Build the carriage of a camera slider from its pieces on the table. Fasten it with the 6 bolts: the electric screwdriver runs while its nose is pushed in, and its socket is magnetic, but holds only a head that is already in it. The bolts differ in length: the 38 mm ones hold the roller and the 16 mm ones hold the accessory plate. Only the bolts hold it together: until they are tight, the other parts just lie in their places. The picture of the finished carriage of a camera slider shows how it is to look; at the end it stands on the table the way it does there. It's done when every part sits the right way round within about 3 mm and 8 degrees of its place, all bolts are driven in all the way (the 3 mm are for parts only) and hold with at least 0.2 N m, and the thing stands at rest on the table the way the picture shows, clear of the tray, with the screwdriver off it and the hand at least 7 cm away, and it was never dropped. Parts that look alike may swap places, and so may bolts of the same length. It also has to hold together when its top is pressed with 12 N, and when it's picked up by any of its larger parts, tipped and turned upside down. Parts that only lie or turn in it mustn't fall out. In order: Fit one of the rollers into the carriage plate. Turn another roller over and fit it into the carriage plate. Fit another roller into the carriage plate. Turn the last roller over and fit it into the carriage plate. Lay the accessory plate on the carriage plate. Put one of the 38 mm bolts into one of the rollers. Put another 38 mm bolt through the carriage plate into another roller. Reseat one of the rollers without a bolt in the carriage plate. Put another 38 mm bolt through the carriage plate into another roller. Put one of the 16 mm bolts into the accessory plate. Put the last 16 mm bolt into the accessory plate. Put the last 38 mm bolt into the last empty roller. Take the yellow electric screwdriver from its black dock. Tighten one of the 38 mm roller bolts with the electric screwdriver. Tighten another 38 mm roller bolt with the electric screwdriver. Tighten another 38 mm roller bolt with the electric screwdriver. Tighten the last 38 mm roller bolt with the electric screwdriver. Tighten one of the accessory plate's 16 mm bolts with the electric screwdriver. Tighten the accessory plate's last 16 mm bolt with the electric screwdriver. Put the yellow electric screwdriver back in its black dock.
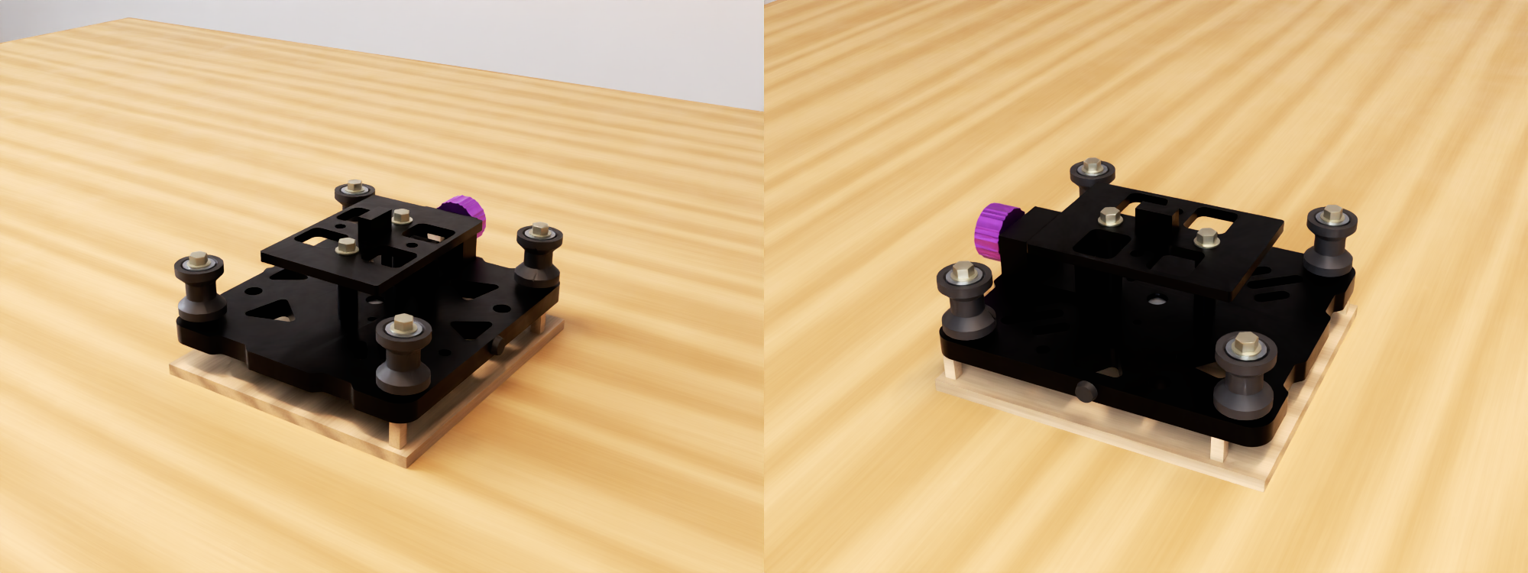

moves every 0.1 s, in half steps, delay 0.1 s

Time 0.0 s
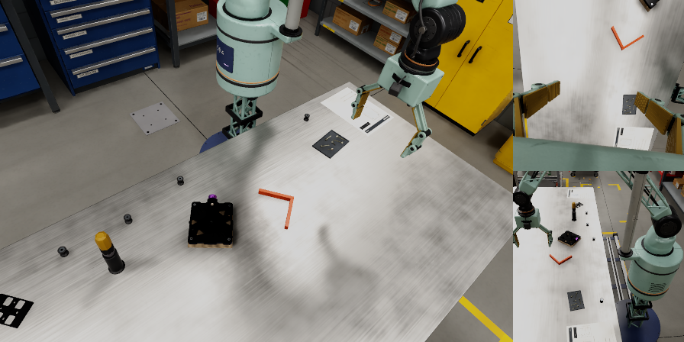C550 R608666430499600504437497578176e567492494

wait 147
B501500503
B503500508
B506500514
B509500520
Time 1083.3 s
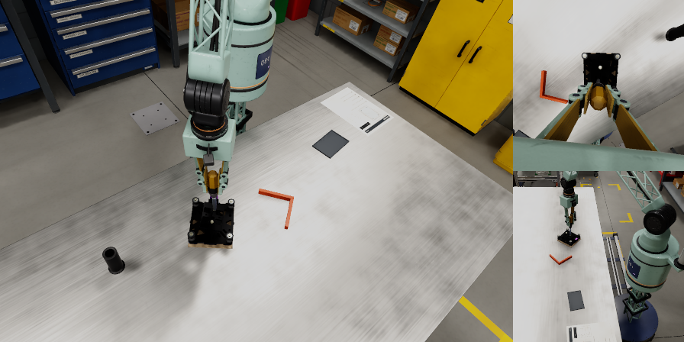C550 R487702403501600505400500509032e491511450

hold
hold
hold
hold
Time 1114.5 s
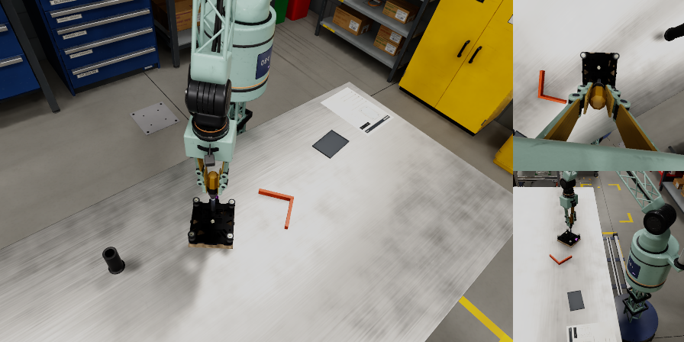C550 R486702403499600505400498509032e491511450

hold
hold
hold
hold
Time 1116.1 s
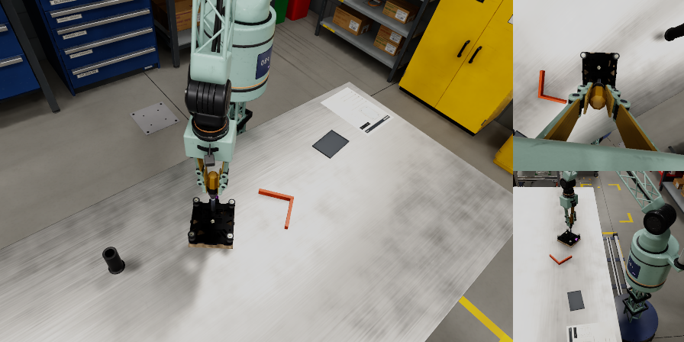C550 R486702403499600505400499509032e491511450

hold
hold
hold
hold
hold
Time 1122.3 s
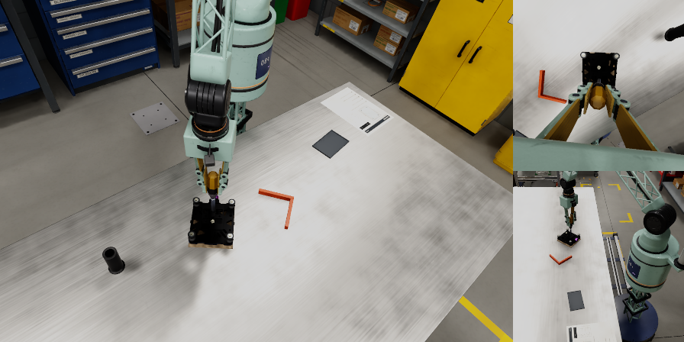C550 R486702403499600505400499509032e491511450

hold
hold
hold
hold
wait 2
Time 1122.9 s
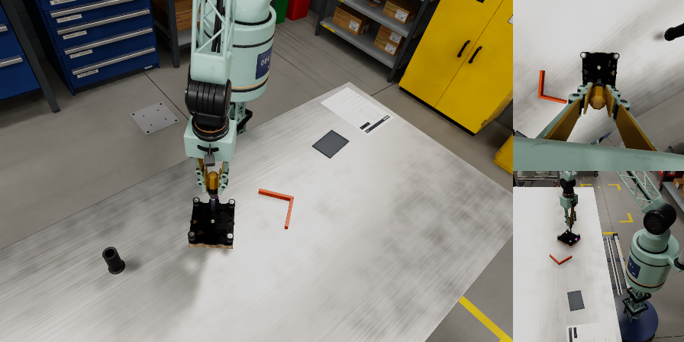C550 R486702403499600505400498509032e492511450

hold
hold
hold
hold
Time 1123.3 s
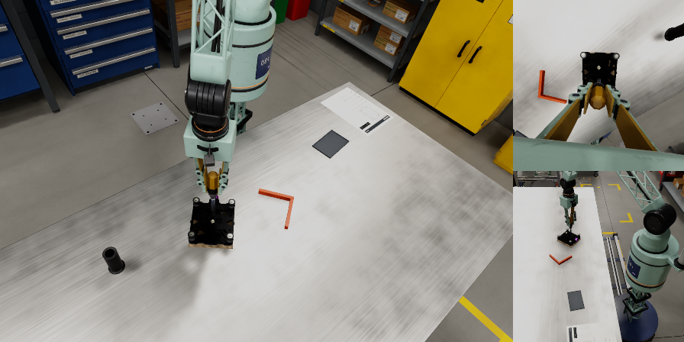C550 R486702403499600505400499509032e491511450

hold
hold
hold
hold
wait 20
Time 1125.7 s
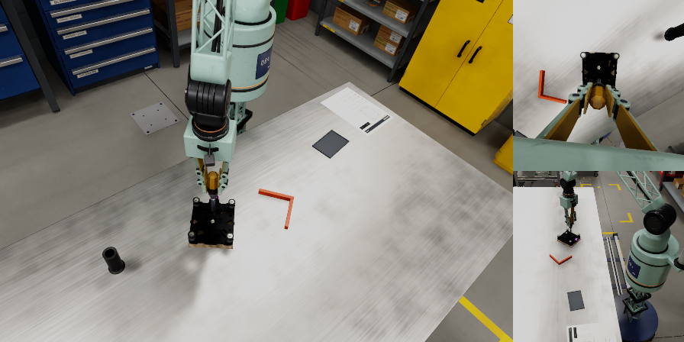C550 R486702403499600505400499509032e491511450

hold
hold
hold
hold
hold
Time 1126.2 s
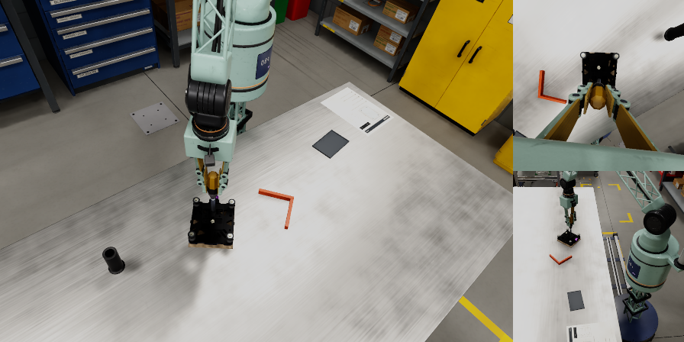C550 R486702403499600505400498509032e491511450

hold
hold
hold
hold
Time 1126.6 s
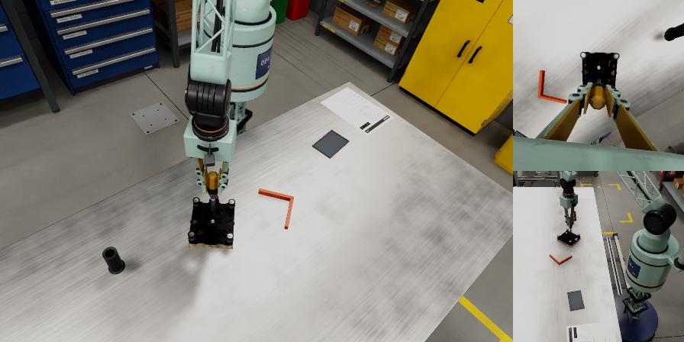C550 R486702403499600505400498509032e491511450

hold
hold
hold
hold
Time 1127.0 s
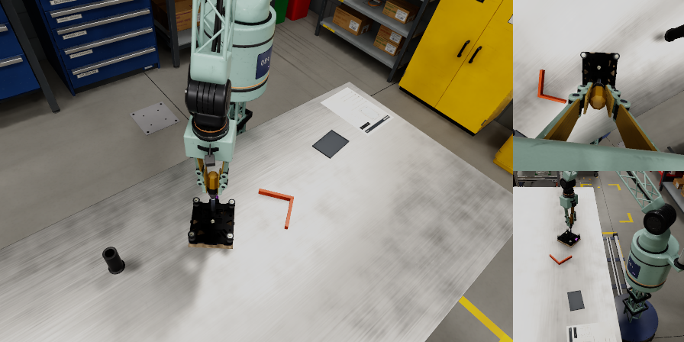C550 R486702403499600505400499509032e491511450

hold
hold
hold
R500506500
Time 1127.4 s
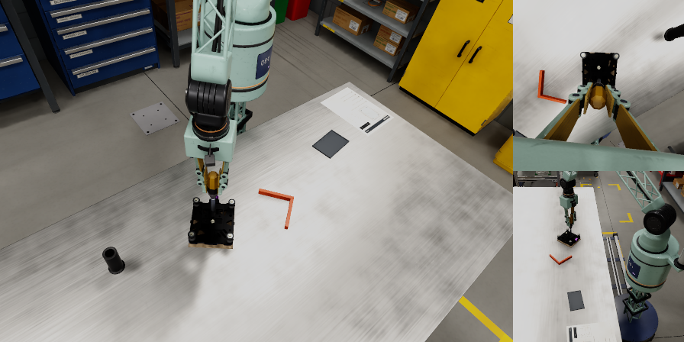C550 R486702403499600505400498508032e492511450

R501508502
hold
hold
R502508499
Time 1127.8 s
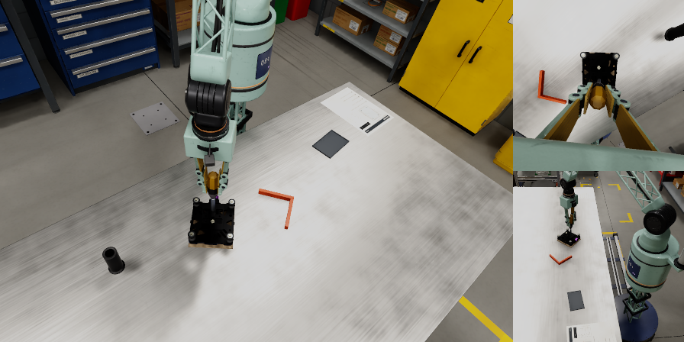C550 R486703403499600505400499509032e491512450

hold
hold
R501508502
hold
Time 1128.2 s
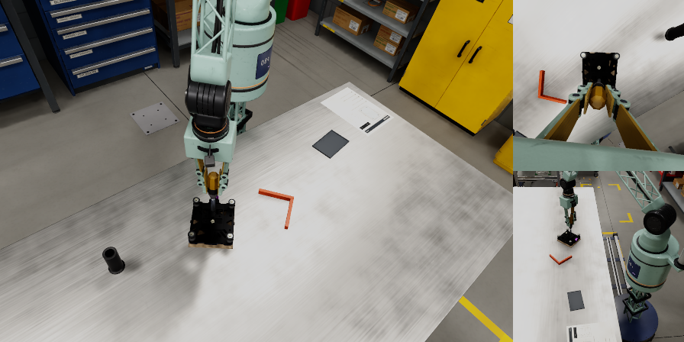C550 R487703403499600505400498509032e491512449

R501510502
hold
hold
hold
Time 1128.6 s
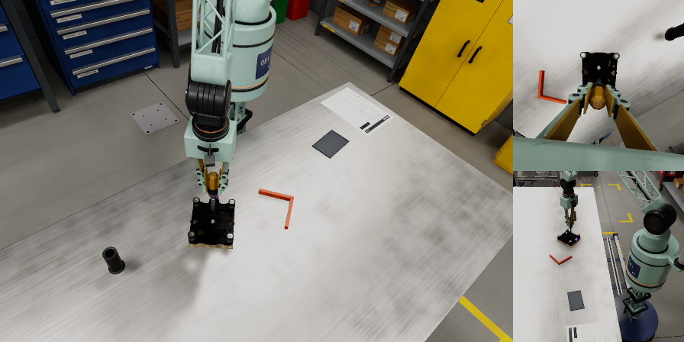C550 R487703403499600505400498509032e491512450

R500508500
hold
hold
R501508502
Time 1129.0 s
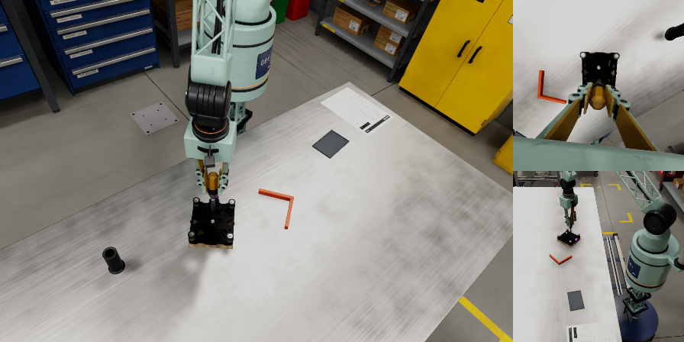C550 R486703403499600505400498509032e491512449

hold
hold
hold
hold
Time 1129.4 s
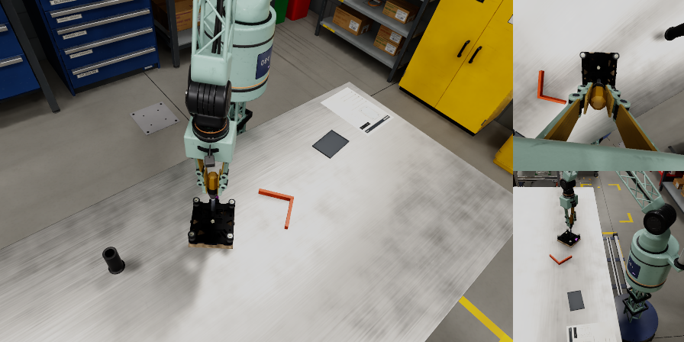C550 R487703403499600505400499509032e491512449

R503510501
R502508499
hold
hold
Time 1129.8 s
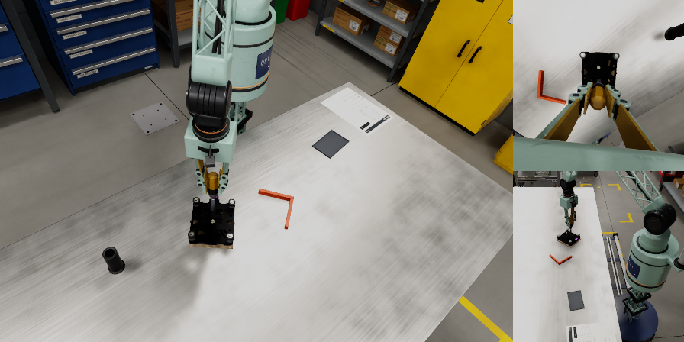C550 R486703403499600505400498509032e492512449

R501508502
hold
hold
hold
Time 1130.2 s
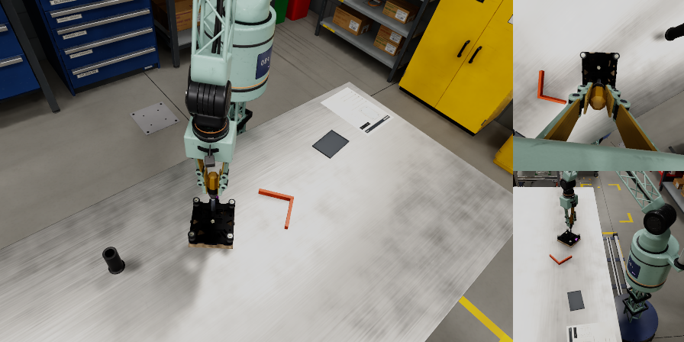C550 R486703403499600505400498509032e491512449

hold
hold
hold
hold
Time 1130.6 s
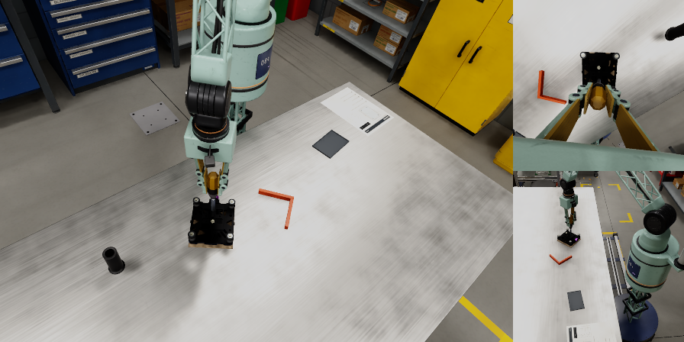C550 R487703403499600505400499509032e491512449

hold
R501508502
hold
hold
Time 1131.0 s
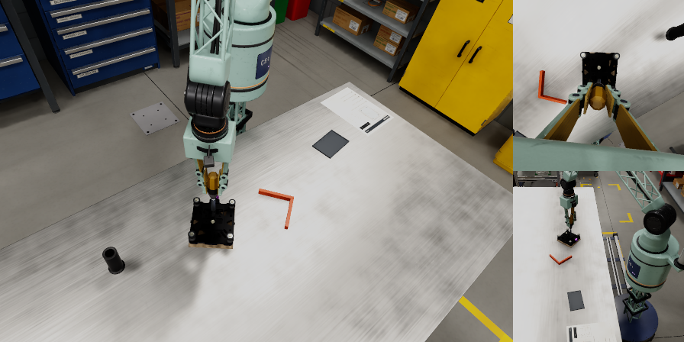C550 R487703403500600505400499509032e491512449

hold
hold
hold
hold
hold
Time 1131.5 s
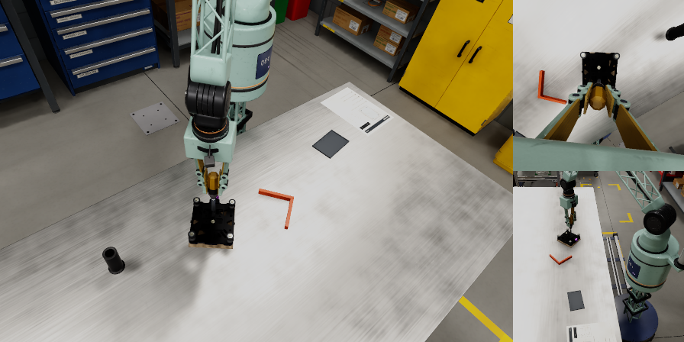C550 R487703403499600505400499509032e491512449

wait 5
R500506500
hold
hold
hold
hold
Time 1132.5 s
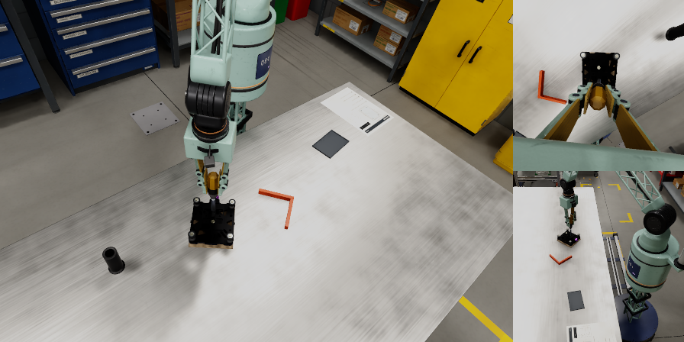C550 R487703403499600505400499509032e491512449

hold
hold
hold
hold
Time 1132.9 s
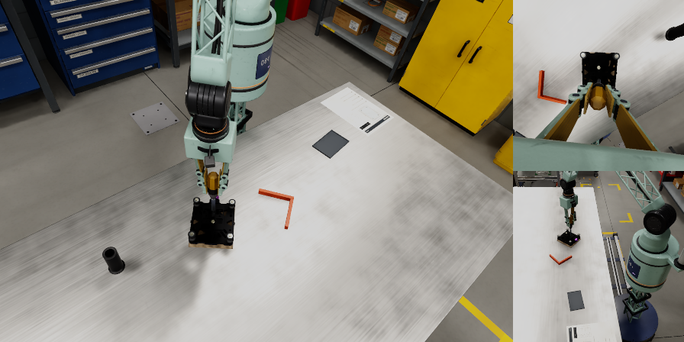C550 R487703403499600505400499509032e491512449

hold
hold
hold
hold
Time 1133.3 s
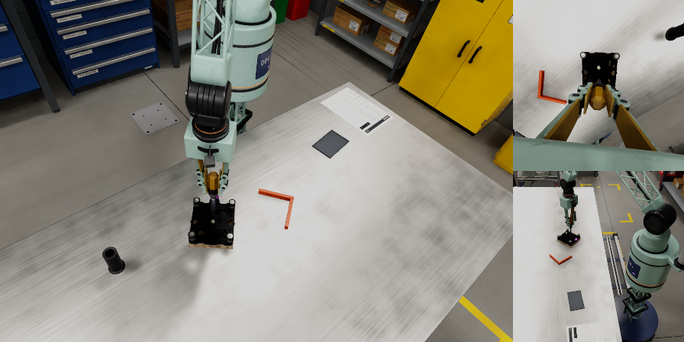C550 R487703403499600505400499509032e491512449

hold
hold
hold
hold
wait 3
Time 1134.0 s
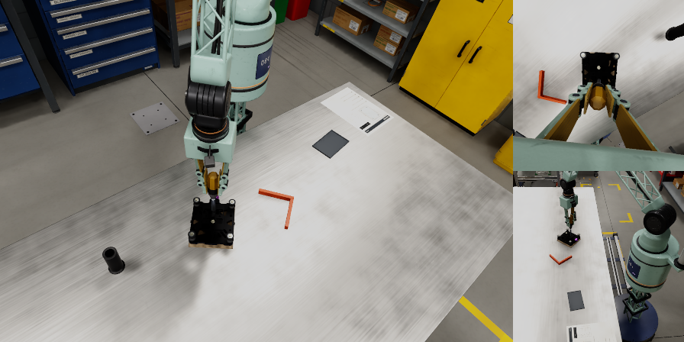C550 R487703403499600505400499509032e491512449

hold
hold
hold
hold
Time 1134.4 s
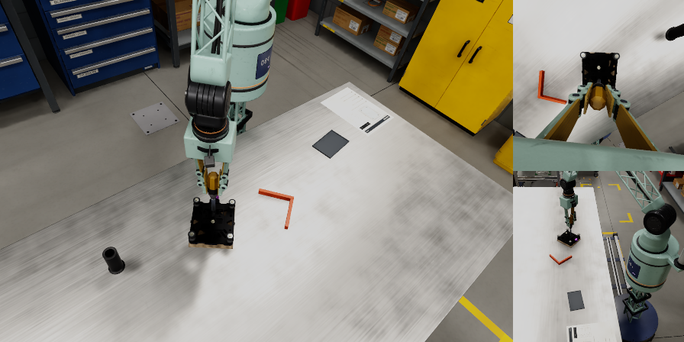C550 R487703403499600505400499509032e491512449

hold
hold
hold
hold
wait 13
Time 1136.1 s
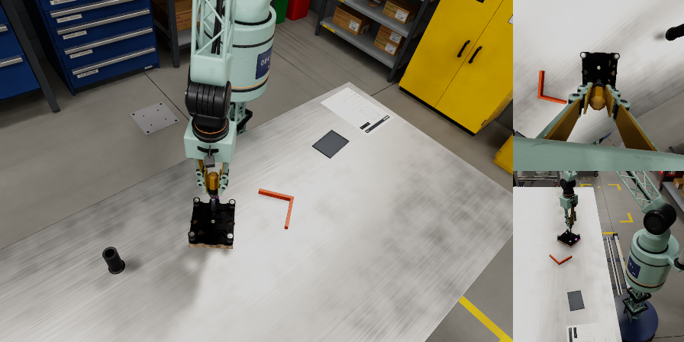C550 R487703403499600505400499509032e491512449

hold
hold
hold
hold
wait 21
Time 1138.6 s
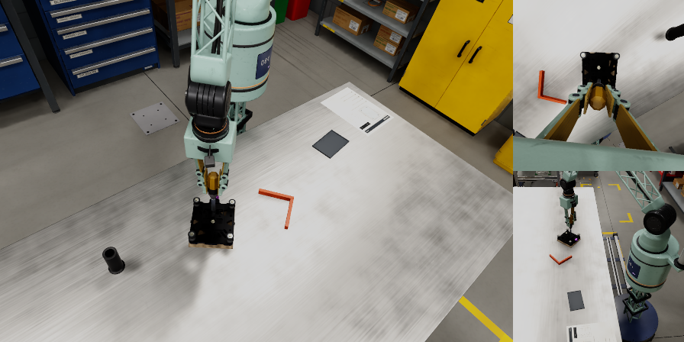C550 R487703403499600505400499509032e491512449

hold
hold
hold
hold
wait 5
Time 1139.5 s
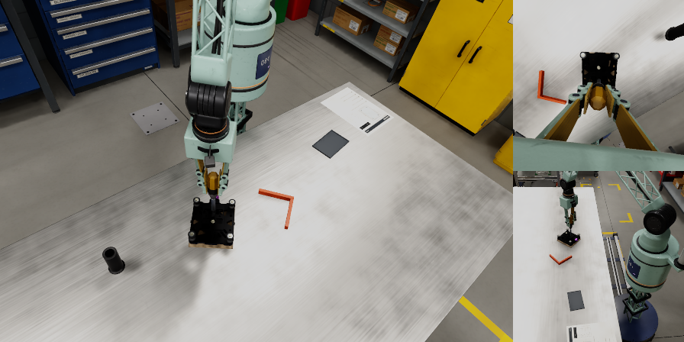C550 R487703403499600505400498509032e491512449

hold
hold
hold
hold
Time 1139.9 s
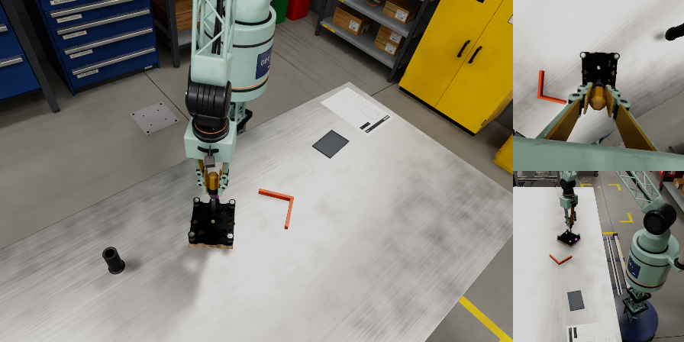C550 R487703403499600505400499509032e491512449

hold
hold
hold
hold
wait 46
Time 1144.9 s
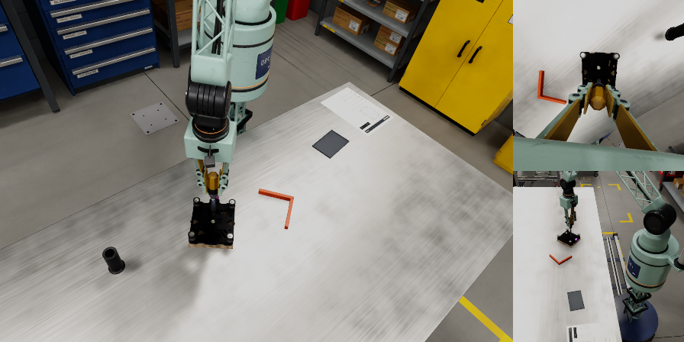C550 R487703403499600505400499509032e491512449

hold
hold
hold
hold
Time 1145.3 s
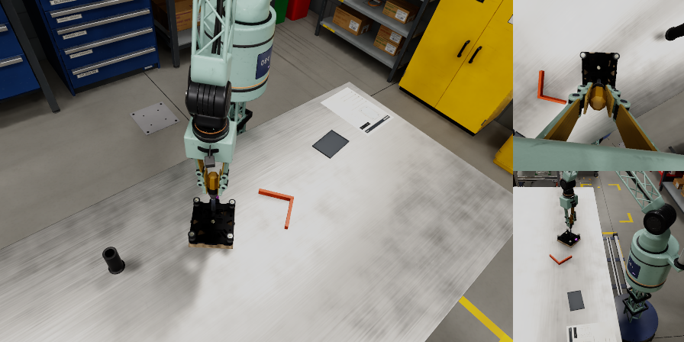C550 R487703403499600505400499509032e491512449

hold
hold
hold
hold
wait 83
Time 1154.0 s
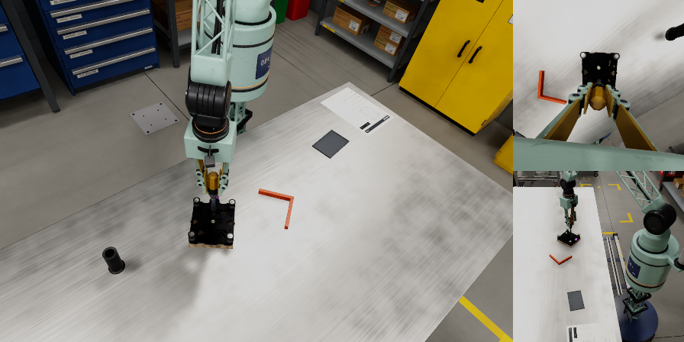C550 R487703403499600505400499509032e491512449

hold
hold
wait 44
R501502502
R499496503
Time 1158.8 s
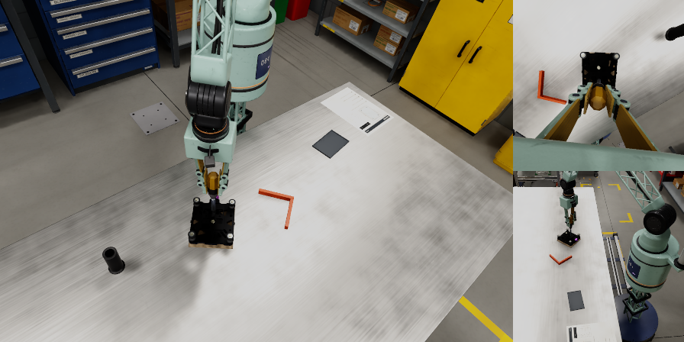C550 R487703403499600505400499509032e491512449

R499484503
R499474503
R500464487
R501460463
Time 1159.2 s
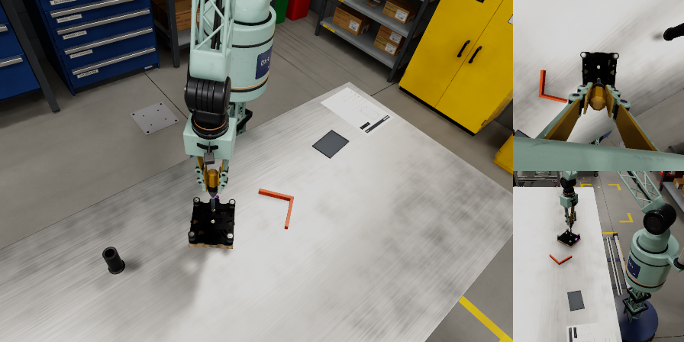C550 R486700403499600505400499509032e491510451

R501468438500500500500
R501478421
R502494431
R501512457
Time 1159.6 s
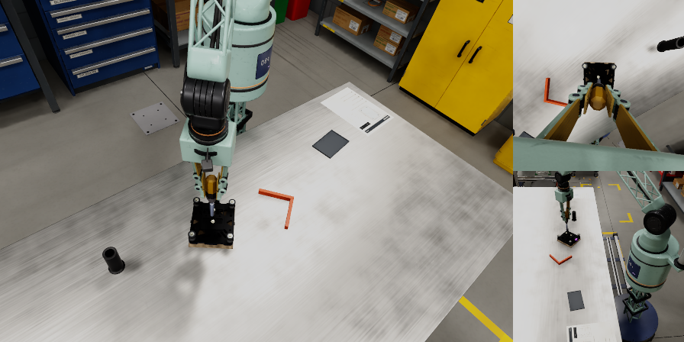C550 R486694391499600507400499509032e492510451

R500516483
hold
R500500500
hold
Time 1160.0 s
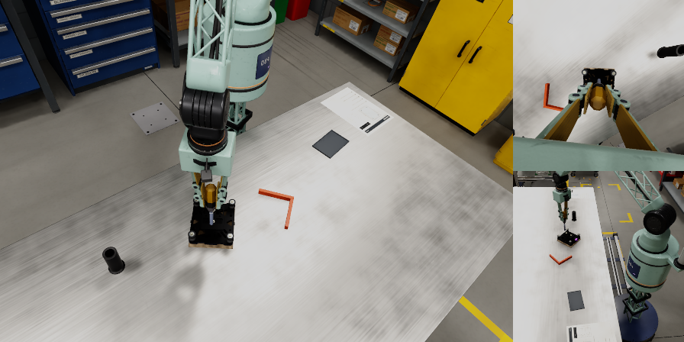C550 R486696387499600505400499509032e492514448

hold
hold
hold
hold
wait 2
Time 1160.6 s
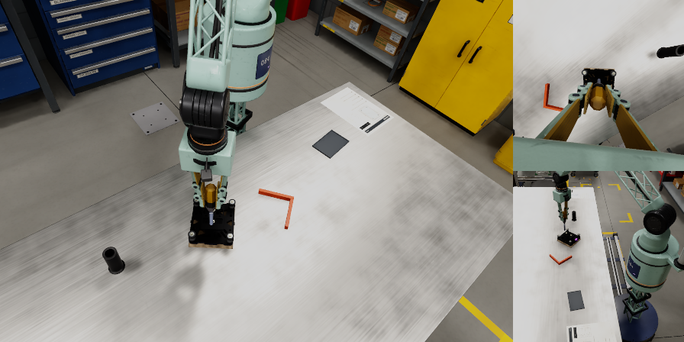C550 R486696387499600505400499509032e492514448

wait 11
R501492508
R501486519
R503492525
R502508523
R500514513
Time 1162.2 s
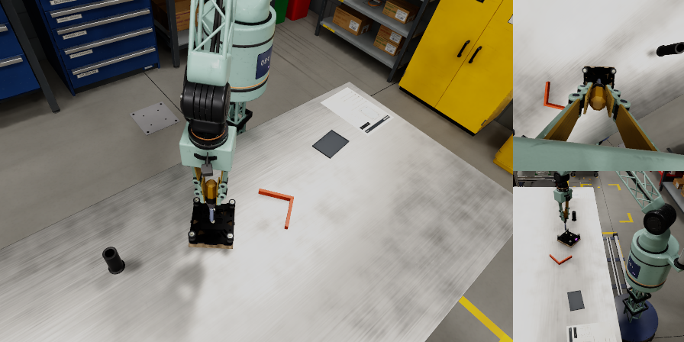C550 R487695390499600504400499509032e492511450

R500506506504500500500
hold
hold
hold
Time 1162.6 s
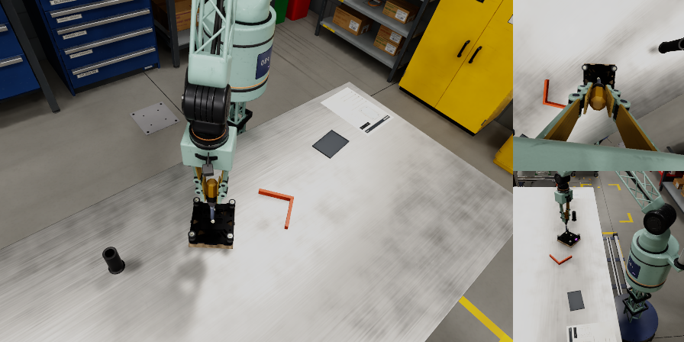C550 R487697391499600506400498509032e492512449

hold
hold
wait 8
R500498500497500499500
R500500500
